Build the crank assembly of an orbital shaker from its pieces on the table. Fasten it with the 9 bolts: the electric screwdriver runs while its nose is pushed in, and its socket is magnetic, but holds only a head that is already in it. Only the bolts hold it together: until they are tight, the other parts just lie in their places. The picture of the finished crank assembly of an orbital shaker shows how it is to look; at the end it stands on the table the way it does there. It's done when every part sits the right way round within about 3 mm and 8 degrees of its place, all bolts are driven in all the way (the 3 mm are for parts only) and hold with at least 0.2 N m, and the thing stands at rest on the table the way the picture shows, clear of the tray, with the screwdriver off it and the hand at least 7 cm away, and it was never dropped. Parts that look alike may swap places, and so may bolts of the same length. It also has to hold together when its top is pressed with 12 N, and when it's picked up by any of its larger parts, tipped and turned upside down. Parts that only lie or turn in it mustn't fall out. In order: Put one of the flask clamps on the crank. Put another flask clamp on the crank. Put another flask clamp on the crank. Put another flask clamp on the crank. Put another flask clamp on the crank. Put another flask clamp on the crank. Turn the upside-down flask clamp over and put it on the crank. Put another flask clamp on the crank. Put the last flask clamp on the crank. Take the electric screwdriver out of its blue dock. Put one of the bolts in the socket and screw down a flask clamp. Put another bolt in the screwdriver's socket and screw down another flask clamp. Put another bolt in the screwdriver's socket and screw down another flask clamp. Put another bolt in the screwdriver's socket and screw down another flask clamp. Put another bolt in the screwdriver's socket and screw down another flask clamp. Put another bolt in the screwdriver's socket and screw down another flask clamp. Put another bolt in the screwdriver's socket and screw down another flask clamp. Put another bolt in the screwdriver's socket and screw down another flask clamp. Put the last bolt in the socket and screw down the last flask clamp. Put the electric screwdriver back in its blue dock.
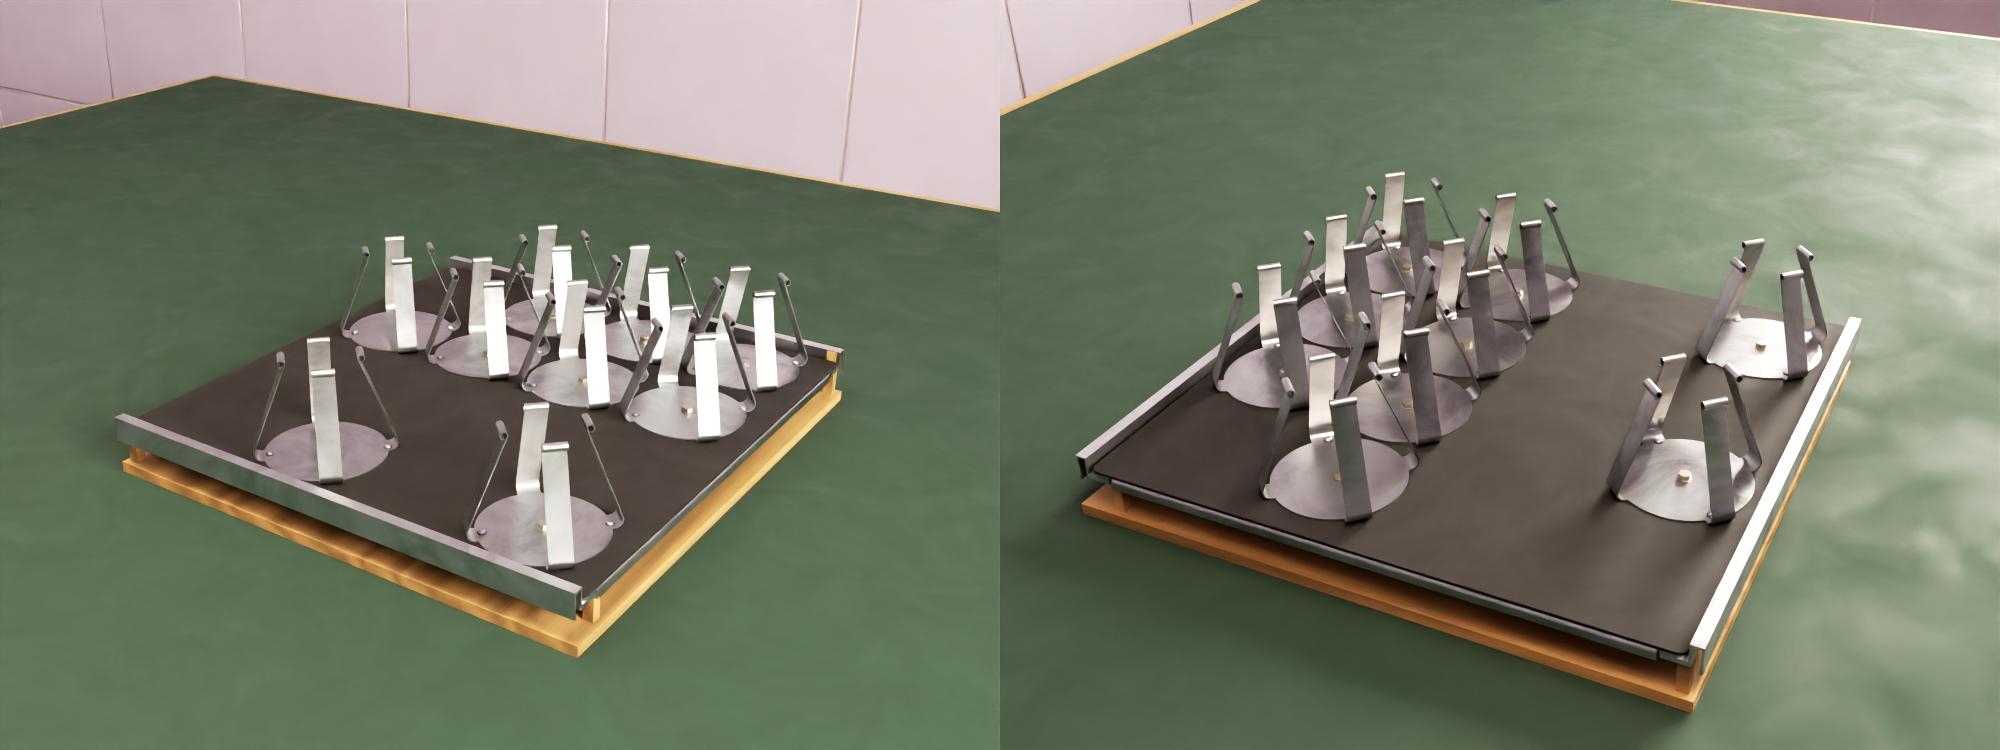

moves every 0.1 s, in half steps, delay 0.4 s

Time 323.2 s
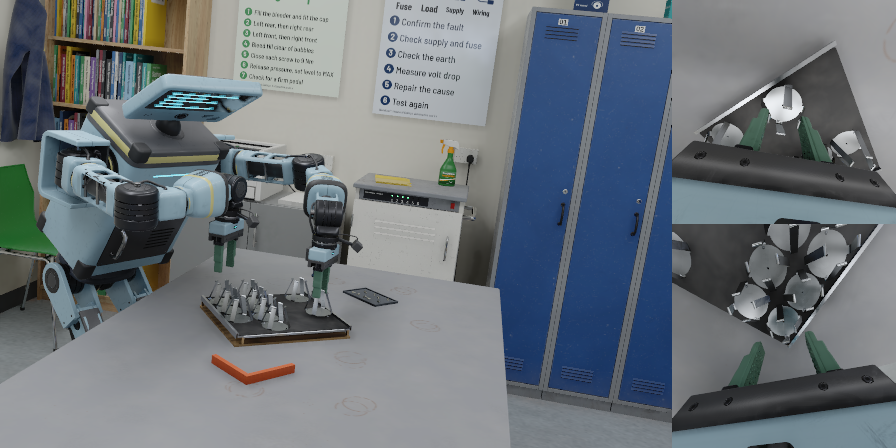C512 R445640715501600500468501405057e402591651 L510649710500600500468500405042e493579783

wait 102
L498502500
hold
L498504502
L500506502
L500508500
L500506500
hold
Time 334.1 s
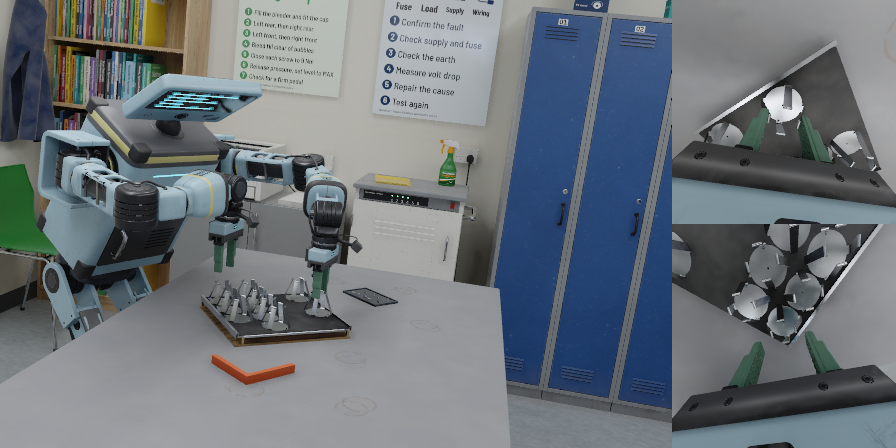C512 R445640715501600500468501405057e402591651 L510650710500600500468500405042e493579783

L500504500
hold
hold
L500504500500500500500
hold
